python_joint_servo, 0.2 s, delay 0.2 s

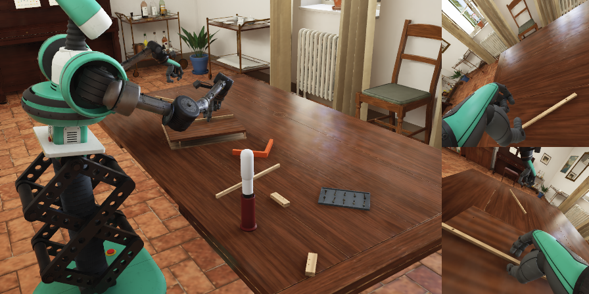R joints 69 8 -54 59 79 -69 -34, 574 72 57, -17 11 -98, 31 95 5, 22, tips 16 29 124, 24 66 126, 6 66 125, -10 40 64, -22 40 58. L joints 46 46 -8 76 33 -75 18, 619 499 108, 0 0 -100, -92 -39 0, 18, tips 17 -24 107, 17 -69 108, 6 -44 74, -10 -40 66, -21 -39 60. Torso joints 204. Base. Camera -226 -1484 706, 44 80 -41, 87 -50 -4
right.servo_j([1.196, 0.144, -0.943, 1.038, 1.380, -1.211, -0.596])
right.gripper.move(0.022)
right.move_thumb(0.016, 0.029, 0.124)
right.move_index(0.024, 0.066, 0.126)
right.move_middle(0.006, 0.066, 0.125)
right.move_ring(-0.010, 0.040, 0.064)
right.move_little(-0.022, 0.040, 0.058)
left.servo_j([0.805, 0.796, -0.143, 1.330, 0.579, -1.317, 0.313])
left.gripper.move(0.018)
left.move_thumb(0.017, -0.024, 0.107)
left.move_index(0.017, -0.069, 0.108)
left.move_middle(0.006, -0.044, 0.074)
left.move_ring(-0.010, -0.040, 0.066)
left.move_little(-0.021, -0.039, 0.060)
torso.move(0.204)
base.move(0.000, 0.000, 0.000)

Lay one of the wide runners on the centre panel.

right.servo_j([1.200, 0.144, -0.942, 1.041, 1.380, -1.215, -0.592])
right.gripper.move(0.023)
right.move_thumb(0.015, 0.027, 0.124)
right.move_middle(0.006, 0.066, 0.126)
right.move_ring(-0.010, 0.040, 0.065)
right.move_little(-0.021, 0.039, 0.059)
left.gripper.move(0.017)
